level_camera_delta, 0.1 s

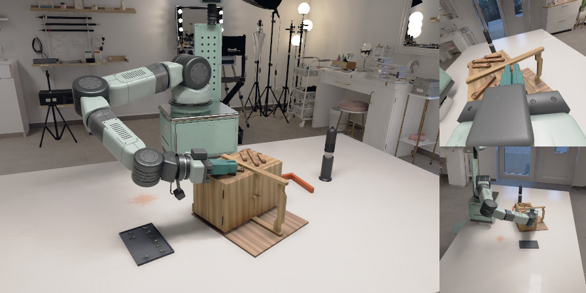R 38 363 809, 93 12 33, 34 2 -94, 6. Camera 549, 1 35 94, 100 -2 0

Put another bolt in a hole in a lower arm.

R500500500500500500514
